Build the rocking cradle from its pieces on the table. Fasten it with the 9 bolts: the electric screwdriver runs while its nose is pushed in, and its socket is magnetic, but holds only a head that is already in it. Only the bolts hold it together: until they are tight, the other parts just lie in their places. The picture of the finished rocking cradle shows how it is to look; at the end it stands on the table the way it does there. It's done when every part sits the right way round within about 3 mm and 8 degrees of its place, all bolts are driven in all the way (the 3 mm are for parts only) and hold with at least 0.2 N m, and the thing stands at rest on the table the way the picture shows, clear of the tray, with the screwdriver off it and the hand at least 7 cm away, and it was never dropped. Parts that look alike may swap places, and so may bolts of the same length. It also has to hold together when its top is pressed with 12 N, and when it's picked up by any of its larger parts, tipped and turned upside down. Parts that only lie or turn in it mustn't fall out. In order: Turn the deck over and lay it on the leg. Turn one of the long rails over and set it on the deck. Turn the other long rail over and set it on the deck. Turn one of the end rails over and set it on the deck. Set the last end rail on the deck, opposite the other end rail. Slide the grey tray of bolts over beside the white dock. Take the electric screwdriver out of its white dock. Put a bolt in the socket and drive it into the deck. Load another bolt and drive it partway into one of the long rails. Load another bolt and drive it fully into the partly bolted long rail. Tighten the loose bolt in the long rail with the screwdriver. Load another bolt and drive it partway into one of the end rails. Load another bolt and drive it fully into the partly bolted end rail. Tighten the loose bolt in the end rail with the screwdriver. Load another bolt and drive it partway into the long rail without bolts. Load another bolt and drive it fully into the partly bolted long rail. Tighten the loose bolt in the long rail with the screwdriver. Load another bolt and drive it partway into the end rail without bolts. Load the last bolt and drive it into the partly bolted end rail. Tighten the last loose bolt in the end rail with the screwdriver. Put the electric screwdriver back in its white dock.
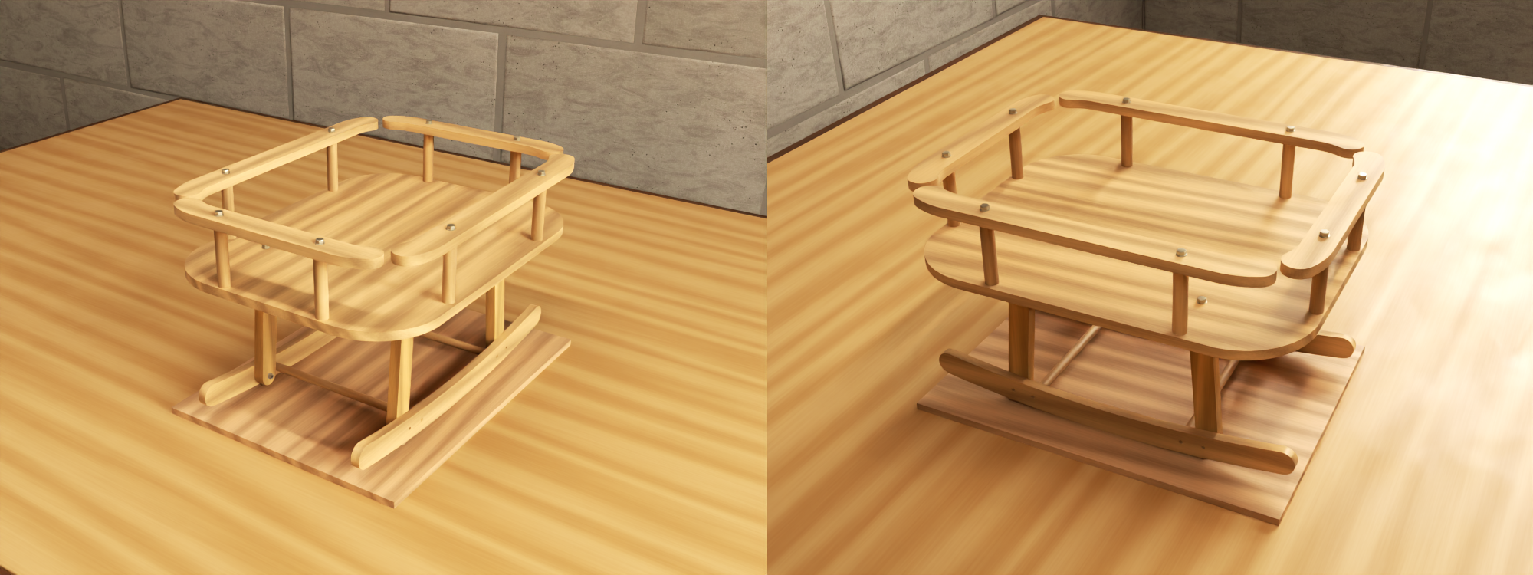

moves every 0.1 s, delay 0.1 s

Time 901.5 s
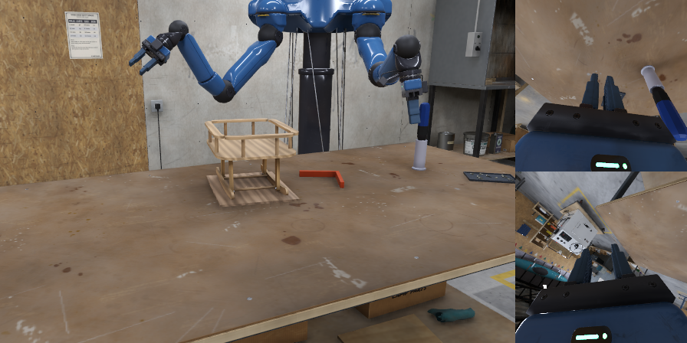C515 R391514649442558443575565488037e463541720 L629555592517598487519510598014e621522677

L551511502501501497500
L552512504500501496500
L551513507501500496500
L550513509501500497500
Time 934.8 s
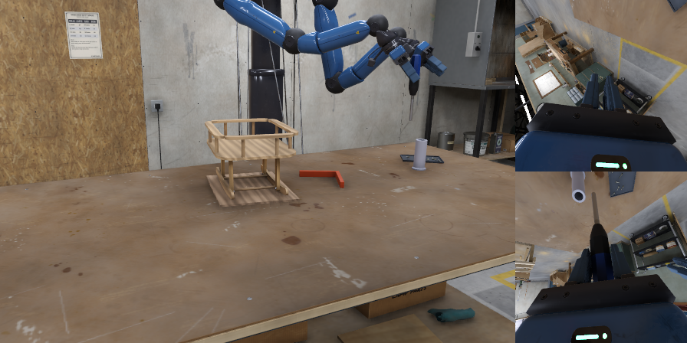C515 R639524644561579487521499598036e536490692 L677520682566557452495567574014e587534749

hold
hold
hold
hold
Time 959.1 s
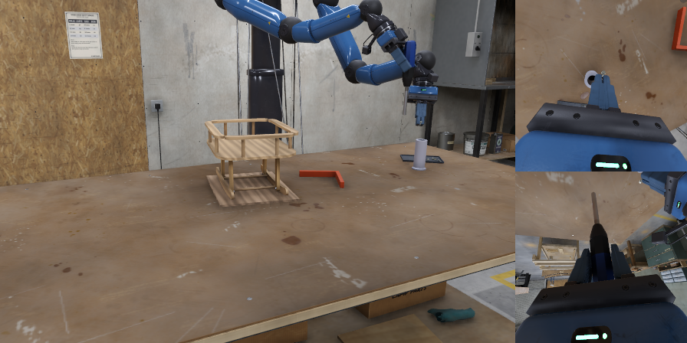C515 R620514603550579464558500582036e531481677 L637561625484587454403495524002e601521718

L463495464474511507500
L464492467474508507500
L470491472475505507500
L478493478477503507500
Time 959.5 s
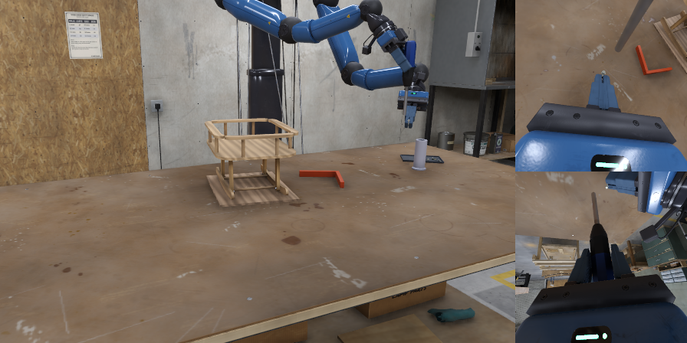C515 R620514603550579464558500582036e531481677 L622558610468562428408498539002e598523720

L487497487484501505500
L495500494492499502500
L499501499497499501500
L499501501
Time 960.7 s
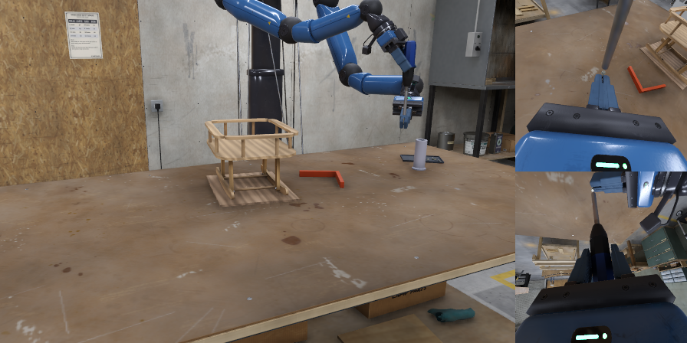C515 R620514603550579464558500582036e531481677 L618558606465548419408500539002e597524721

hold
L499499501
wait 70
L500498500
L500496500
L500495500
L500495501
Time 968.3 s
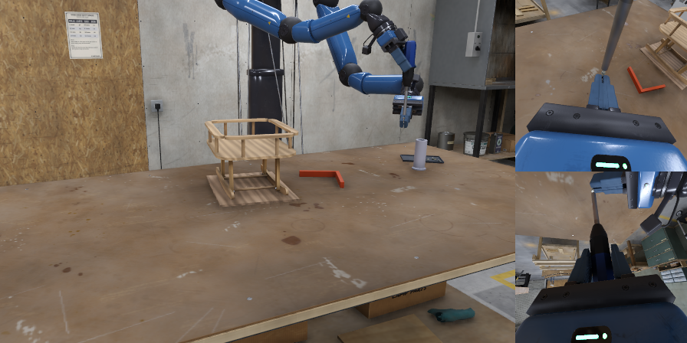C515 R620514603550579464558500582036e531481677 L619557605465548419408500539002e596524721

L500496501
L500497500
L500497500
L500497501
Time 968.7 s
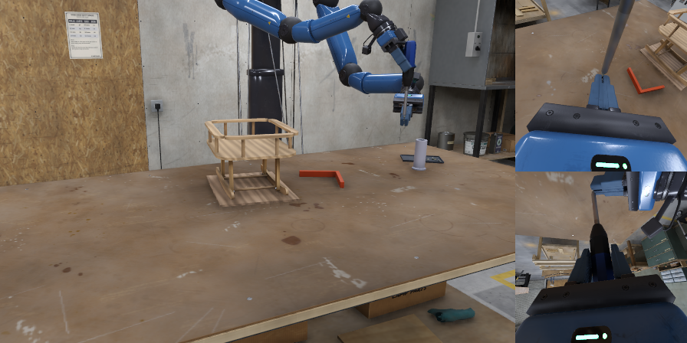C515 R620514603550579464558500582036e531481677 L619555605465548419408500539002e597524721

hold
L500498501
L500497501
hold
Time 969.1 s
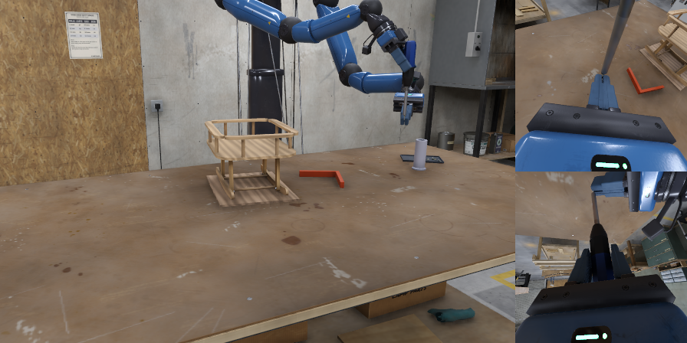C515 R620514603551579464558500582036e531481677 L619555605465548419408500539002e597524721

R499499501 L499497501
L499497501
hold
L500497500499500500500
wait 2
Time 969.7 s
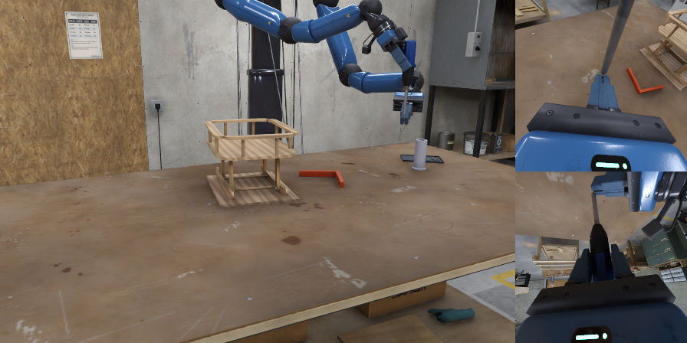C515 R620513603551578464558500582036e531481677 L619555606466548419408500539002e597524721

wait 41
L500499501
L499500501498499500500
L499501501497499501500
L499501500
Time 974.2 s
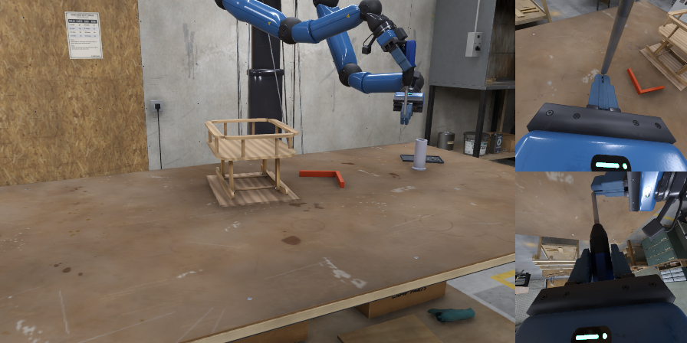C515 R620514604551579464558500582036e531481677 L619555605466547418408500539002e596524722

hold
hold
hold
L499499501
L499498501
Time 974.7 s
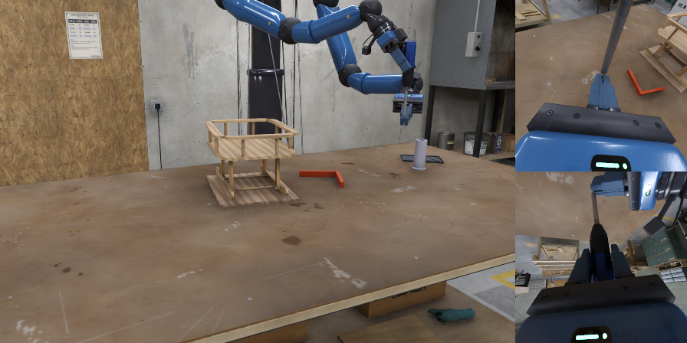C515 R620514604551579464558500582036e531481677 L619555605466546418408500539002e596524722

hold
L499498500
L500497501
hold
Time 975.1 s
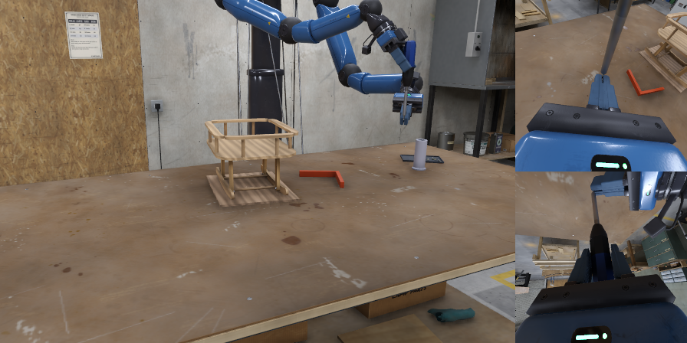C515 R620513604550579464558500582036e531481677 L619555605466546418408500539002e596524722

L500497501
hold
hold
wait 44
R500500501500502500500 L500497501499498500500
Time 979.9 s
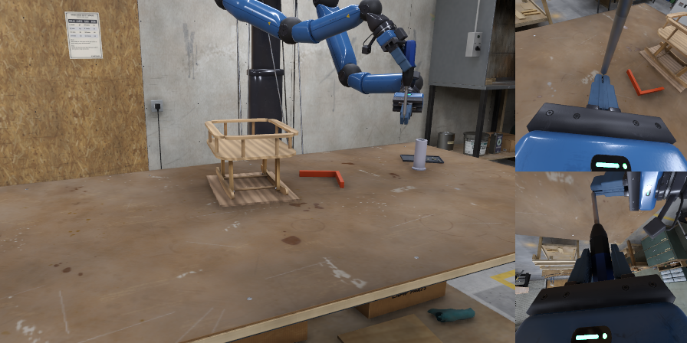C515 R620513604551579464558500582036e531481677 L619554605466546418408500539002e596524722

R500499501500504500500 L500497501499496500500
R499499501500504500500 L499497501499496500500
R498499501500504500500 L499498501499496500500
R499500500500504500500 L500498501499496501500
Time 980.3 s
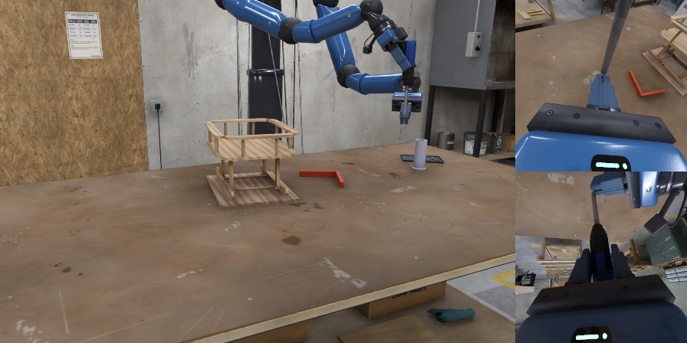C515 R619513604549579462562500578036e531482678 L619554605470546416406501534002e594526724

R499500500500504500500 L500498500499496501500
R499499500500505500500 L500498500500495500500
R499500500500504501500 L500498501500496500500
hold
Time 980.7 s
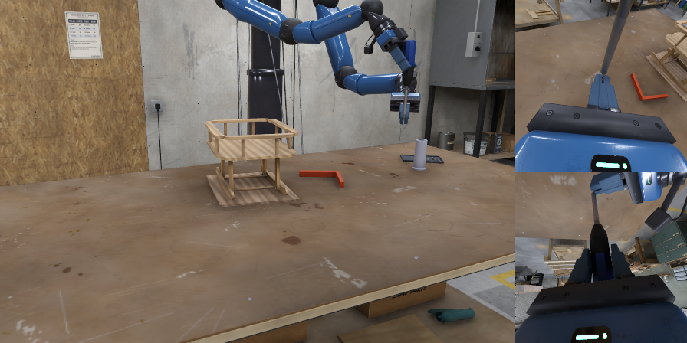C515 R619513603547578459567500575036e532482679 L619554605475546415404500528002e593527725

L500498501
hold
hold
R499499501
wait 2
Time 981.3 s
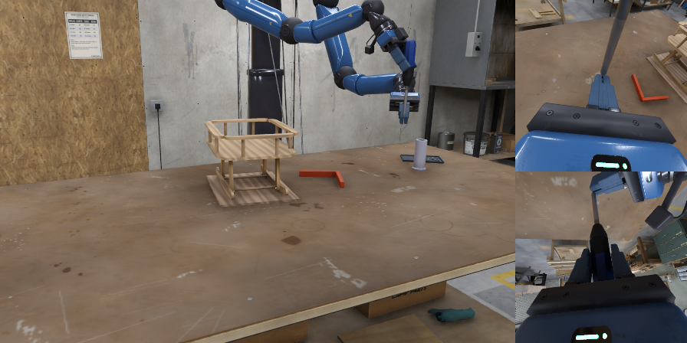C515 R619513603546578458568500574036e532482679 L619554605476546414404500527002e592527726

hold
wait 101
L500499501500499500515
L500499501500499500508
hold
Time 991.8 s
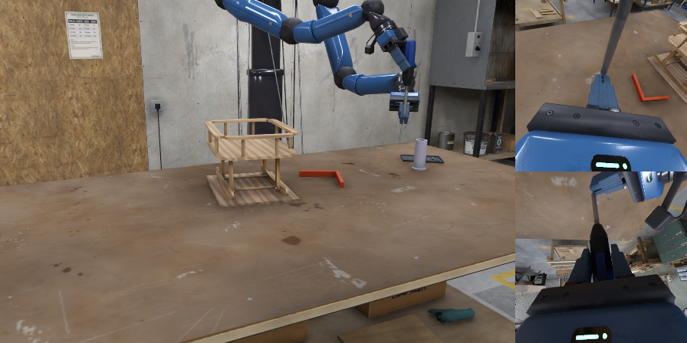C515 R619513603546578458568500574036e532482679 L619554605477546414403500526002e592527726

hold
hold
hold
R500496501
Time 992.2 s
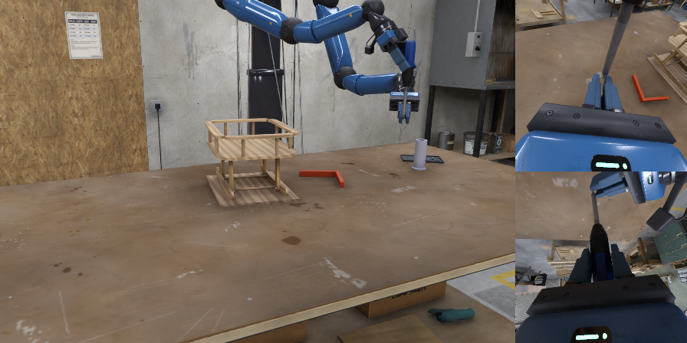C515 R619514603545579458568500574036e532481679 L619554605477546414403500526009e592527726

R499492500500501499500 L501502504
R497487498 L502503509
R488486491500503500500 L503493510500501499500
R478489483500507501500 L504481510501502497500
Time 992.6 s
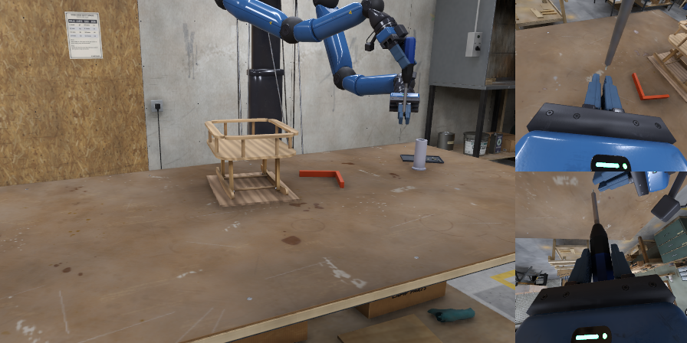C515 R617510601544579457570500572036e532481678 L620553608477546414404501526009e592528728

R468493474501511501500 L509481517506503492500
R460494469501513500500 L515490526512504486500
R456494466500514501500 L520505530516504483500
R455496464500514501500 L524519531518504481500
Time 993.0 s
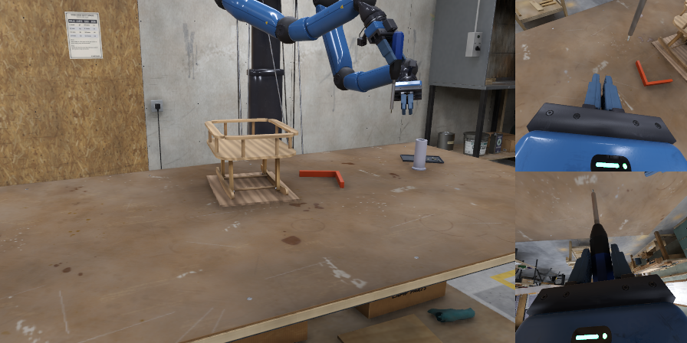C515 R601508588534580451582500557036e527481672 L626550618483563424406513532009e593528729

R454497466501514500500 L527527532520504481500
R453498470501515501500 L528531533521505482500
R453499473500515501500 L526532535521506484500
R452499475500514500500 L524531538522506485500
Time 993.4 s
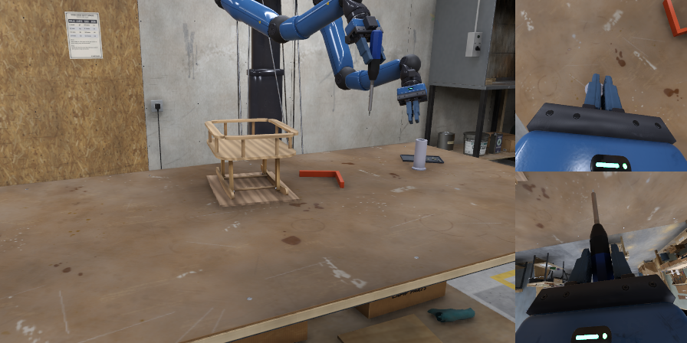C515 R580507573522581445593500538036e520481666 L638563633497585448415525546009e594528729

R450499478500515500500 L523529541523506485500
R450498480500515501500 L522527542524507486500
R449499481500515501500 L520526544525507488500
R449498481500515500500 L520524545525507489500
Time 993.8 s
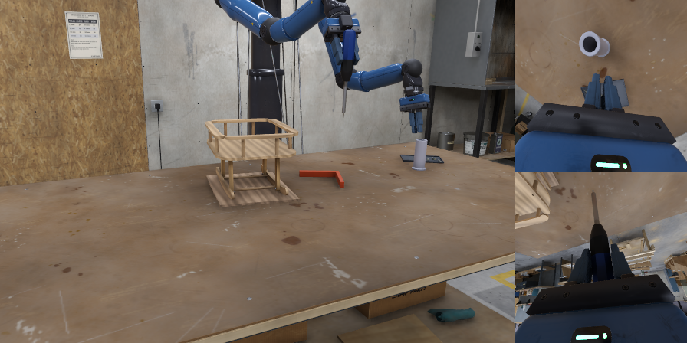C515 R558507563508581442599501515036e512483662 L647575652512597480425522563009e594528729

R448498482500515500500 L521523544525506490500
R447499483499515500500 L521524542525506492500
R448500486499516501500 L517526536522506494500
R448500488499516501500 L513528529517504495500
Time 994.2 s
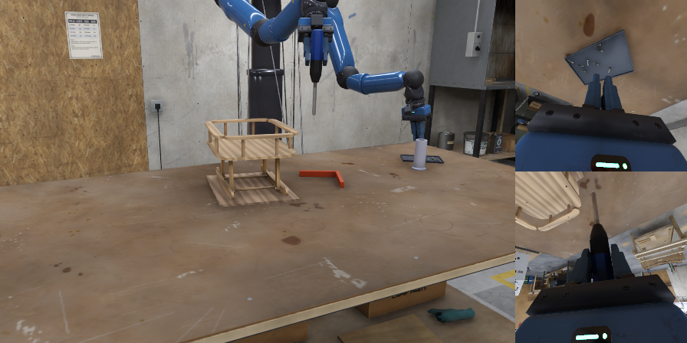C515 R534508555494581442600501491036e504484658 L656586670523596514433505574009e596527727

R446498490499515500500 L507526518510502497500
R443497490499515500500 L503521509
R442498492499516500500 L500511503
R442500496499516500500 L499503501
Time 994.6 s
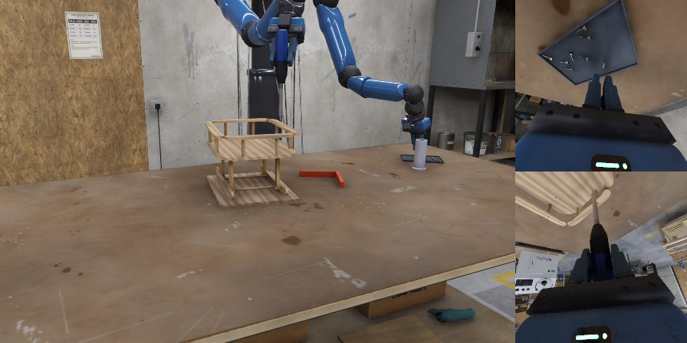C515 R509508550480580444595501468036e496485655 L658595675525594522435500576009e597526726

R444503499499516500500
R447505501498516501500
R454509502498514501500
R462516503499511500500
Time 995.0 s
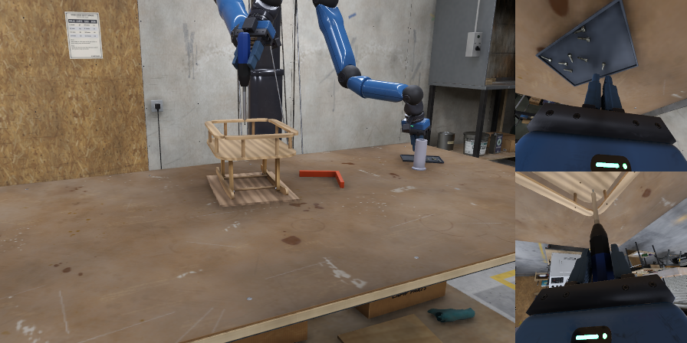C515 R486511550467579448585500447036e487488654 L658595675526594522435500576009e596526726

R478523502499506500500
R493526500
R500525501
R501522502500500500500
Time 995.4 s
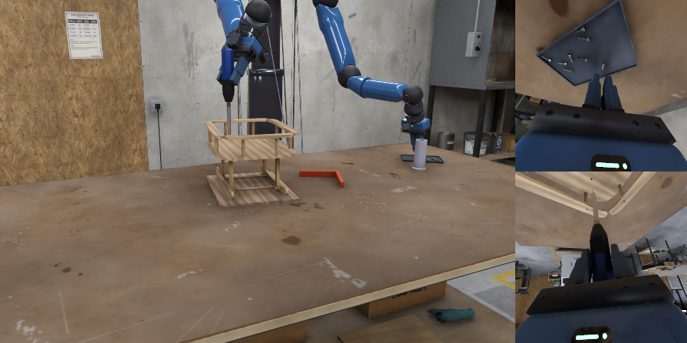C515 R480521550465579449581499442036e485492656 L658595675526594522435500576009e596526726

R501513502
hold
hold
R500498501
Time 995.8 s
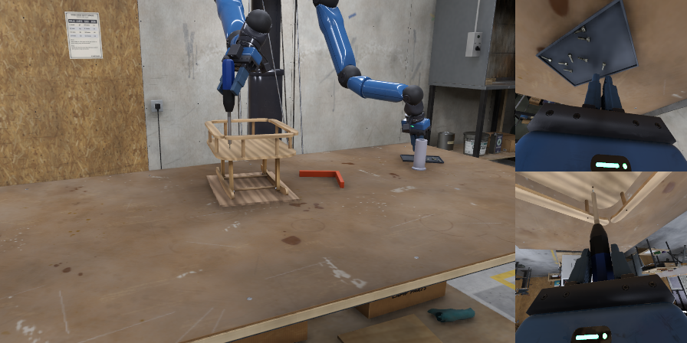C515 R480527550465579450581499442036e484494657 L658595675526594522435500576009e596526726

hold
R501499501
hold
hold
hold
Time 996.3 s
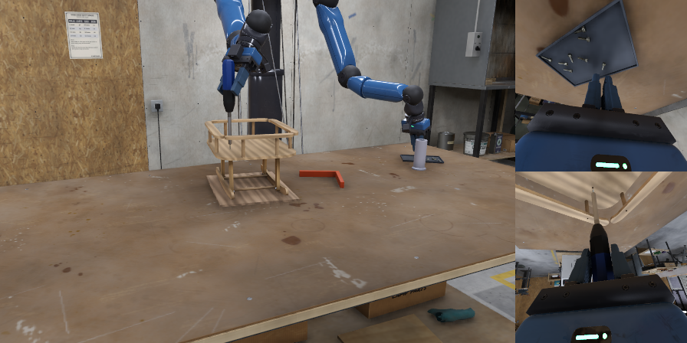C515 R480527550465579450581499442036e484494657 L658595675526594522435500576009e596526726

hold
hold
hold
hold
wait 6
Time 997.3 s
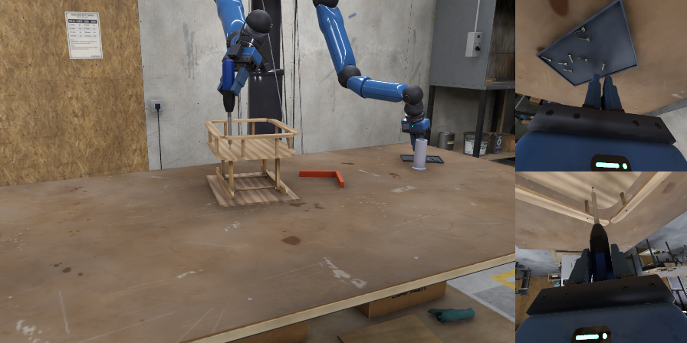C515 R480527550465579450581499442036e484494657 L658595675526594522435500576009e596526726

hold
hold
hold
hold
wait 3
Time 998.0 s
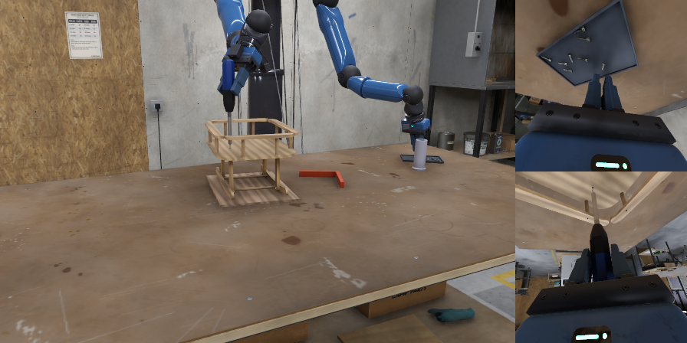C515 R480527550465579450581499442036e484494657 L658595675526594522435500576009e596526726

hold
hold
hold
hold
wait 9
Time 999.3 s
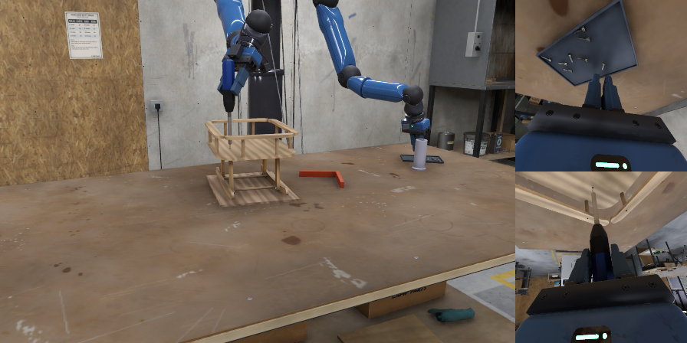C515 R480527550465579450581499442036e484494657 L658595675526594522435500576009e596526726

hold
hold
hold
hold
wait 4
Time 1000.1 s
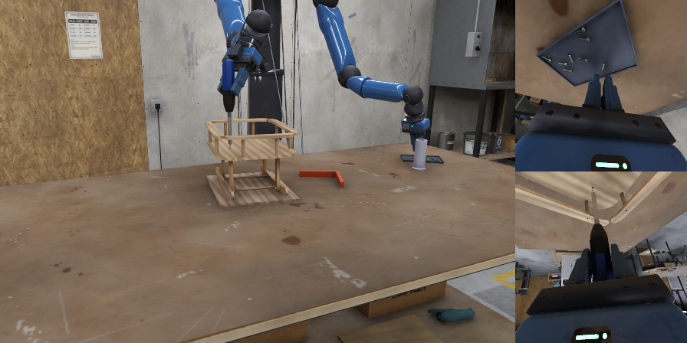C515 R480527550465579450581499442036e484494657 L658595675526594522435500576009e596526726

hold
hold
hold
hold
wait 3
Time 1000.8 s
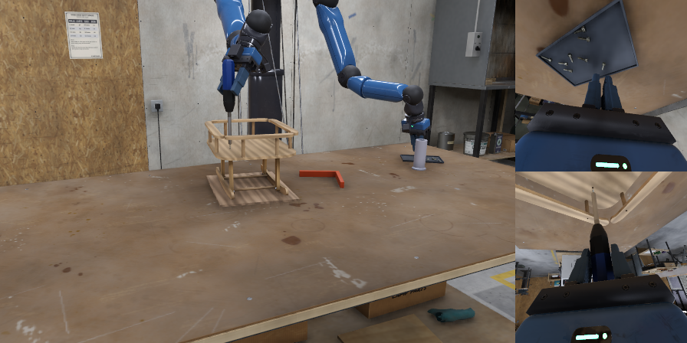C515 R480527550465579450581499442036e484494657 L658595675526594522435500576009e596526726

hold
hold
hold
hold
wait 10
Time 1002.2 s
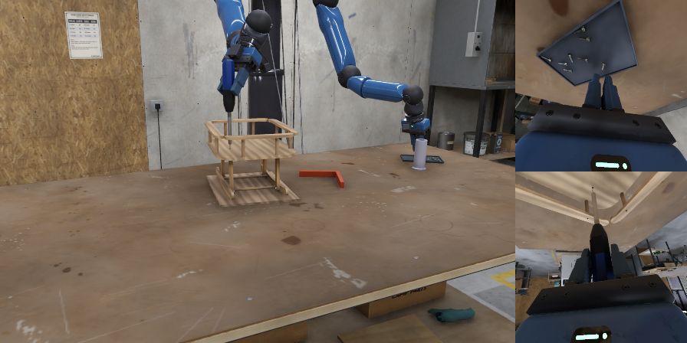C515 R480527550465579450581499442036e484494657 L658595675526594522435500576009e596526726

hold
hold
hold
hold
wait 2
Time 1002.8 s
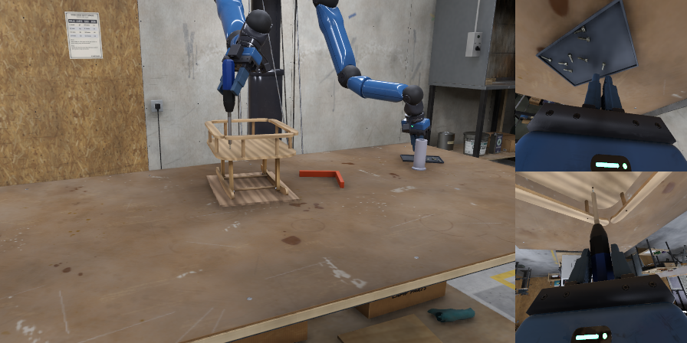C515 R480527550465579450581499442036e484494657 L658595675526594522435500576009e596526726

hold
hold
hold
hold
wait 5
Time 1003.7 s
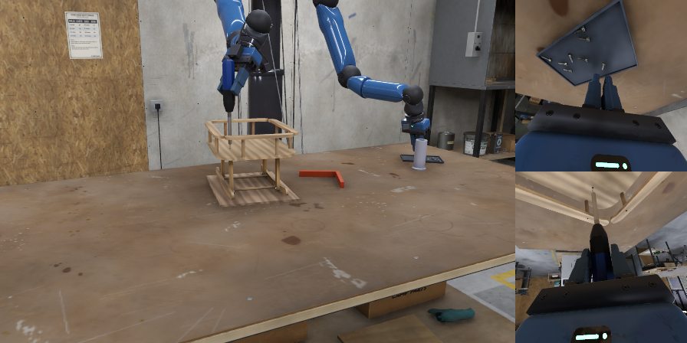C515 R480527550465579450581499442036e484494657 L658595675526594522435500576009e596526726

R500499500 L500501501
R500501500 L500503500
R500501501 L500505500500499500500
R500501501 L500507501500498500500
R500500501 L500507501
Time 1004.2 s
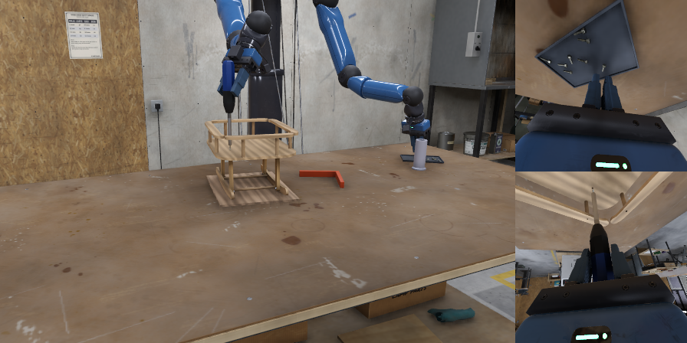C515 R480528550465579450581499442036e484494657 L658597675525594522434500575009e597526726

R500500501 L500505501
R500500502 L500503501
R501500502 L500503501
R501500501 L500502501
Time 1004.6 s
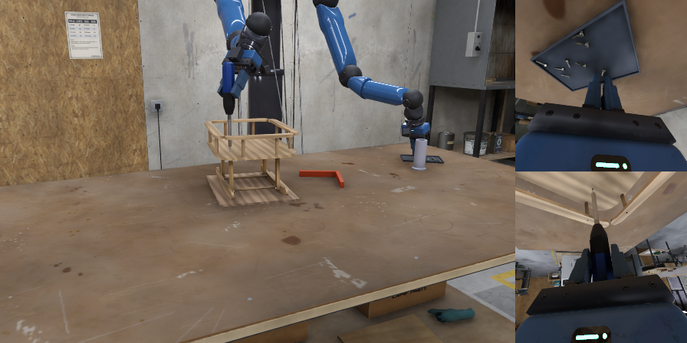C515 R480529550465579450581499442036e484494657 L658599675525594523433500575009e597526725

L500501501
R500499500 L500501501
R500500500
R500500501
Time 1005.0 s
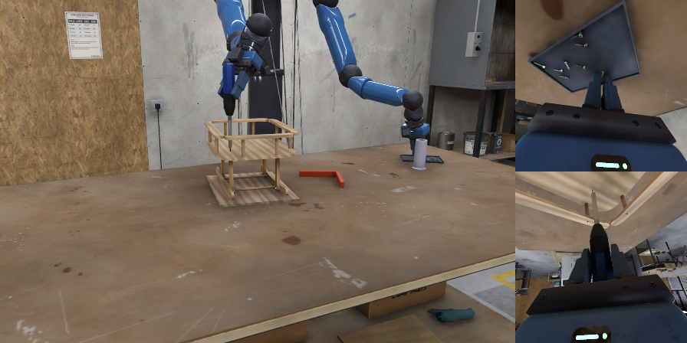C515 R480529550465579450581500442036e484494657 L658600675525594523433500575009e597526725

hold
hold
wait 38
L500500500500499500491
R500499501
